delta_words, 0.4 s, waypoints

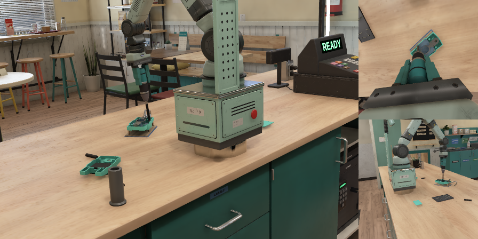R -169 337 1920, 10 99 0, -69 7 -72, 36. Camera 552, -1 26 97, 100 5 0

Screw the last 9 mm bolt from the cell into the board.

R down 2 away 1 close 36
